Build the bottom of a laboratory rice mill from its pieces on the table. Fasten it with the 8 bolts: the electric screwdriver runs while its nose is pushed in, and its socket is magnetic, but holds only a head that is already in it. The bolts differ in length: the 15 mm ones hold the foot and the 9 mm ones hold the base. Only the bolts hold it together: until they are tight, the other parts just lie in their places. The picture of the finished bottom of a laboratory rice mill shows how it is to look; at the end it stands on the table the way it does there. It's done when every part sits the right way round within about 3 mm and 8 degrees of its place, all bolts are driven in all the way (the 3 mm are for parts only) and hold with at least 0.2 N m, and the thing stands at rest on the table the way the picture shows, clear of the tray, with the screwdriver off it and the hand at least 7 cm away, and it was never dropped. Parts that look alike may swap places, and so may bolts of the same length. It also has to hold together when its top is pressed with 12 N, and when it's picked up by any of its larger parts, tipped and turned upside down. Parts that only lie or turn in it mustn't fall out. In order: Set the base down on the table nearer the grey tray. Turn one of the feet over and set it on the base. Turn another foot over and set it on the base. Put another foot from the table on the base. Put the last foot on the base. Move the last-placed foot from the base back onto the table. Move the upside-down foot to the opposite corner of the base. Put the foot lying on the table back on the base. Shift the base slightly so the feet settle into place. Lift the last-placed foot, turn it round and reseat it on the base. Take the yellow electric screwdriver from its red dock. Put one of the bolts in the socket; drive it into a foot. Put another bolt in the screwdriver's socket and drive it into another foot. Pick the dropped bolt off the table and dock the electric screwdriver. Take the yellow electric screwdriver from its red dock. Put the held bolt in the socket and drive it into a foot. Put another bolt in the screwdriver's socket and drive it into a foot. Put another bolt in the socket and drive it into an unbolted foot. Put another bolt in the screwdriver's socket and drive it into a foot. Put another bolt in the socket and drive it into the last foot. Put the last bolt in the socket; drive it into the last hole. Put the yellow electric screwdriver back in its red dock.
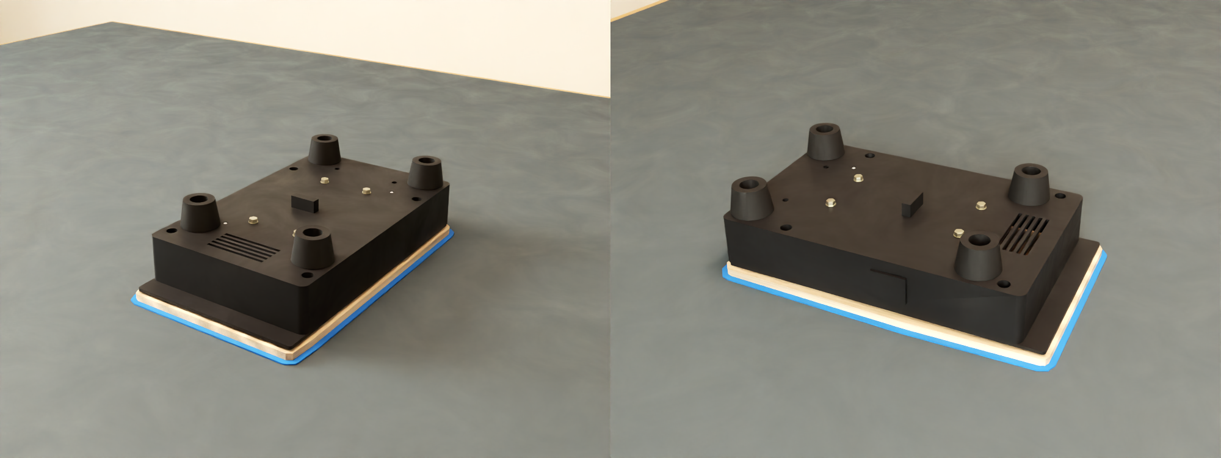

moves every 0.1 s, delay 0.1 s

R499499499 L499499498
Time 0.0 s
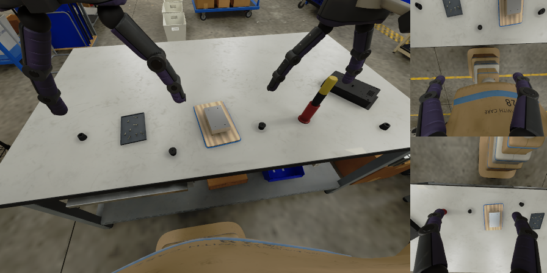C554 R548544317501600500401501487126t500426646i500574647e590476282 L471533293499600500599501516126t500575646i500426647e427470259 E492554

hold
L499499499
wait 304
R499498498
R499493498 L499494498e500496500
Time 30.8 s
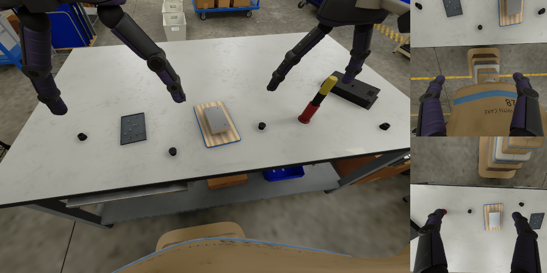C554 R548544317501600500401501487126t500426646i500574647e590476282 L471533293499600500599501516126t500575646i500426647e428470259 E492554

R500485498e499487500 L499486498e501488500
R500479498e499480500 L500479498e501480500
R499477498e499477501 L500477498e501477501
R499478499e498478502 L499478499e500479501
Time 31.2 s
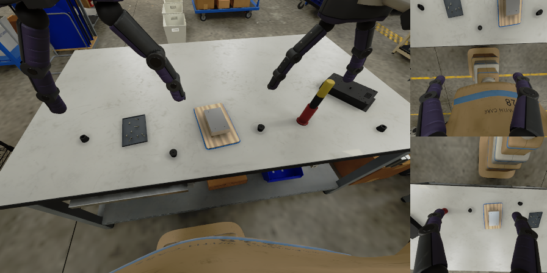C554 R548543317501600500401501487126t500426646i500574647e590476282 L471533293499600500599501516126t500575646i500426647e428470259 E492554

R499485500 L499485499e500485502
hold
R499498498
L499499499
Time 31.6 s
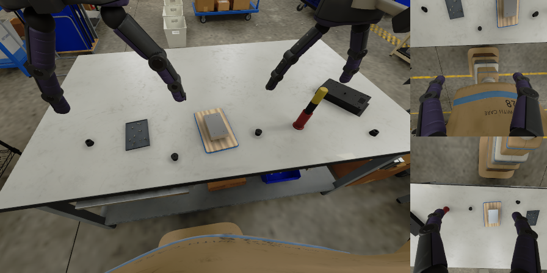C554 R548545318501600500401501487126t500426646i500574647e590477283 L471534294499600499599501516126t500575646i500426647e428470260 E492554

hold
hold
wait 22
Rt500496498i500504498
Rt500487492i500514493
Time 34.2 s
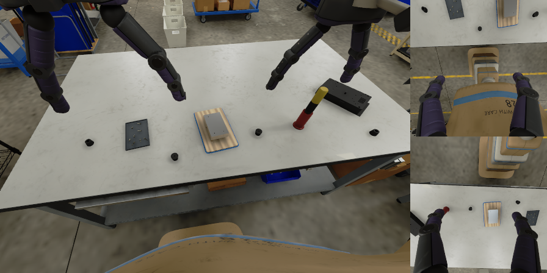C554 R548544318501600500401501487126t500426646i500574647e589476283 L471533294499600500599501516126t500575646i500426647e428470260 E492554

Rt500479486i500522487
Rt500478483i500524484
hold
hold
